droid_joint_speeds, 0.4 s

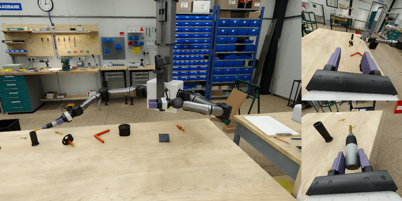R joints 81 72 -95 73 16 -28 -96, 647 -676 75, 84 -43 -33, -46 -89 -1, 37. L joints 89 58 -76 122 -106 12 22, 512 113 310, 50 -87 1, -87 -50 0, 56. Torso joints 138. Base. Camera 1467 603 689, -84 -43 -32, -45 89 -1

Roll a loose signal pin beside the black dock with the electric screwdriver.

[-0.01, 0.03, 0.01, 0.07, -0.02, -0.04, 0.02, 1.00, 0.00, 0.00, 0.00, 0.00, -0.01, 0.00, 0.01, 0.41, 0.000, 0.000, 0.000, 0.000]
